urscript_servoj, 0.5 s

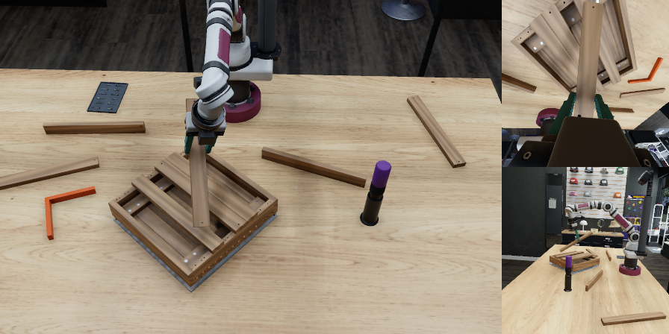R joints -1 41 62 -52 116 -49, 430 -48 240, -28 -25 -93, 24 -95 18, 37. Camera 1241 123 1080, -67 -4 -74, -5 100 -1
servoj([-0.0230, 0.7133, 1.0776, -0.9140, 2.0279, -0.8507])
rq_move(136)

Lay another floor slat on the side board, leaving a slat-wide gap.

servoj([0.2729, 0.7531, 1.1260, -0.4010, 1.5895, -1.4094])
rq_move(167)
